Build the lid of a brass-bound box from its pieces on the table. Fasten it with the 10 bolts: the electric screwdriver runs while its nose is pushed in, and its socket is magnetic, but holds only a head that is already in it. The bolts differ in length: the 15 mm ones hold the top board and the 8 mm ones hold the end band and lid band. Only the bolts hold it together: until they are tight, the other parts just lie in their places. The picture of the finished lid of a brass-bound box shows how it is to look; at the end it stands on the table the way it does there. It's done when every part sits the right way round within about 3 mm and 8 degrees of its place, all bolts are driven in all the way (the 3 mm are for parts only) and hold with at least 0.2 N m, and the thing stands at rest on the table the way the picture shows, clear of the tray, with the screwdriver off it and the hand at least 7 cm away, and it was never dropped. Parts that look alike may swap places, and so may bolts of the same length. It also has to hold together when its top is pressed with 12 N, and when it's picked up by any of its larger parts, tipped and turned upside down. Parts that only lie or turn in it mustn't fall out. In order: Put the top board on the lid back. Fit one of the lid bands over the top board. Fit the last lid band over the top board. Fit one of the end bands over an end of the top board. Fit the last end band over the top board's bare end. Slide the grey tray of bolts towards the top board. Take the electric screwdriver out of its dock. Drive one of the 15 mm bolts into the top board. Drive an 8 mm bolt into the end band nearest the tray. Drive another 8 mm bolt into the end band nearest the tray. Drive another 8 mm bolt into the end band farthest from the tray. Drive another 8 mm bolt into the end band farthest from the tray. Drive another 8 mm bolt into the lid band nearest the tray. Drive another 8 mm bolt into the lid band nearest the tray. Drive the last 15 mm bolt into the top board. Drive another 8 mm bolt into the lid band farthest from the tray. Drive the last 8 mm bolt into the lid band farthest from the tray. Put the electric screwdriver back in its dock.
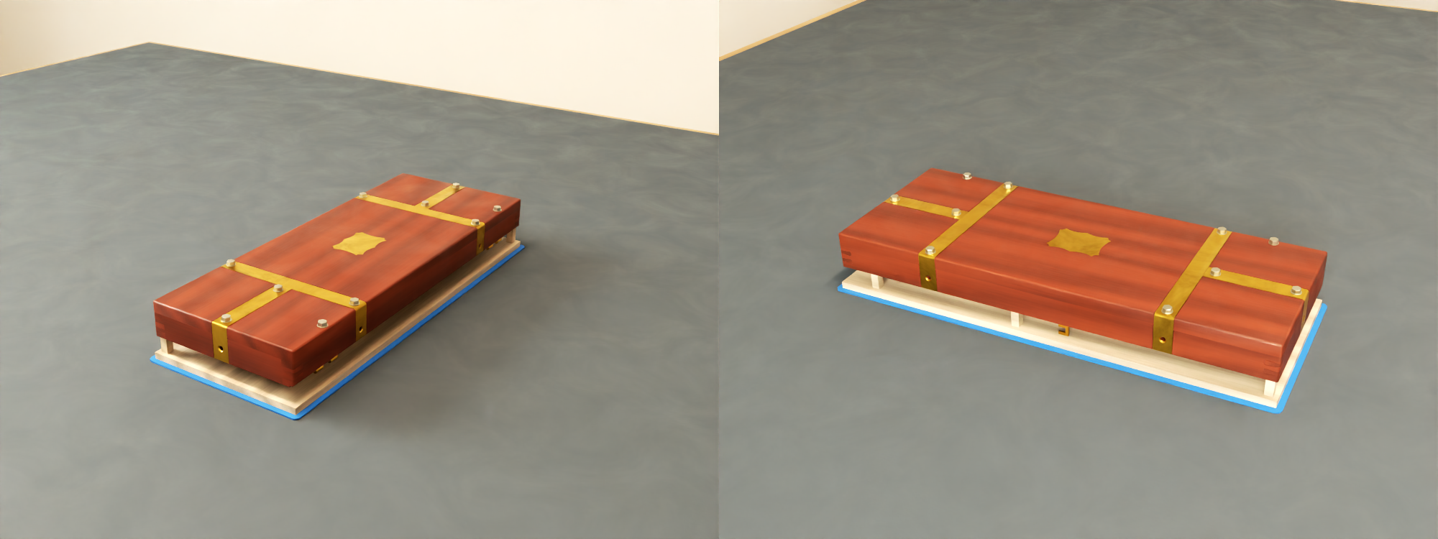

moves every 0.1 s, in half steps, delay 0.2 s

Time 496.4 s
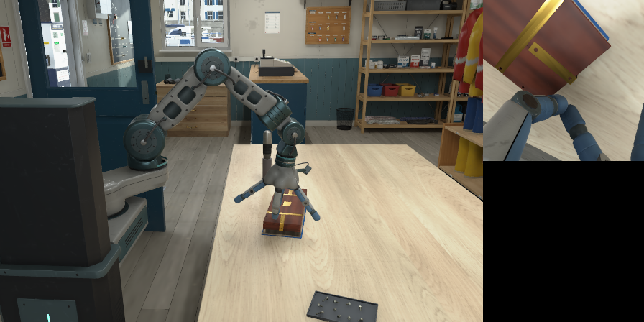C516 R526625545491600501478499402000t500494657i623500639m500507658r378500640e476513538

Ri493500505r507500505
Ri493500505r507500505
Ri493500505r507500505
Ri493500505r507500505
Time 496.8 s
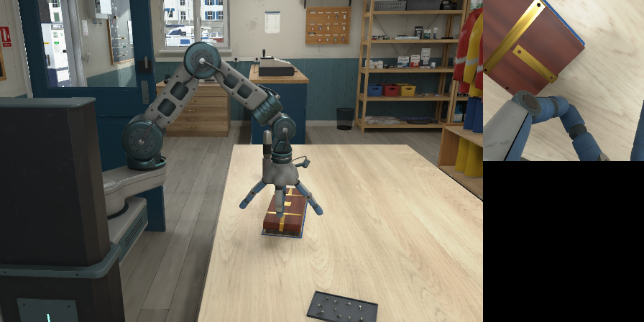C516 R528623542501600500479500402000t500495657i614500646m500507657r386500646e473511538

Ri493500504r507500504
Ri493500504r507500504
Ri494500503r507500504
Ri494500503r506500503
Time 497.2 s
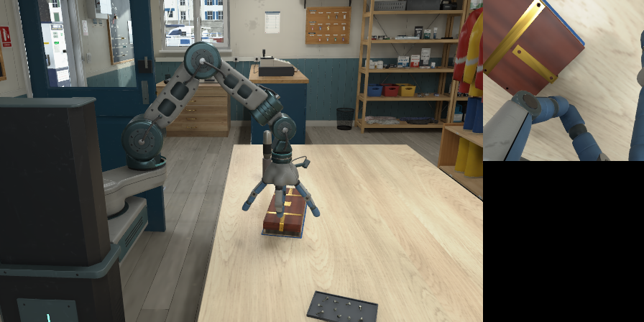C516 R528623542500600500479500402000t500495657i606500652m500507657r395500652e473511538

Ri495500502
Ri496500502r503500501
hold
hold
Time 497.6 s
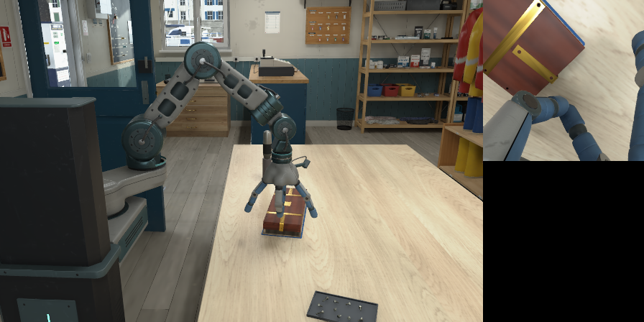C516 R528623542500600500479500402000t500495657i598500655m500507657r402500655e473511538

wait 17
R500502508t500524483i499500500m500464471r501500501
R499506523t500519488i498500501m500471479r502500501
R499510534t500513492m500479486
R499512540t500511494m500483490r501500500
